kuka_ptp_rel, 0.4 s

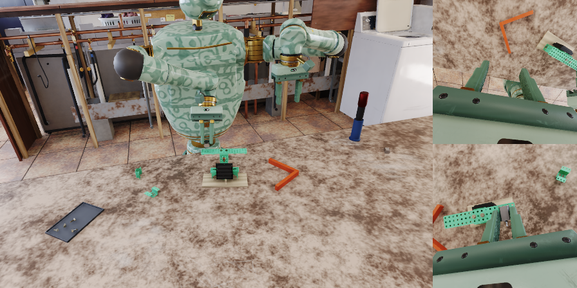R joints 112 6 -112 129 -153 113 101, 397 -38 914, 54 -15 -83, -23 -97 3, 19. L joints 107 57 -77 120 150 -131 -67, 418 247 1042, 0 1 -100, 1 -100 -1, 56. Torso joints 269. Base. Camera 1264 -163 1392, -86 16 -49, 21 98 -5

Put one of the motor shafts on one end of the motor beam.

R: PTP_REL {A1 -0.14, A2 -0.20, A3 -0.17, A4 0.26, A5 -0.52, A6 -0.06, A7 1.40}
R: GRIP(15.0)
L: PTP_REL {A1 0.06, A2 0.10, A3 0.03, A4 0.12, A5 0.06, A6 0.00, A7 0.04}
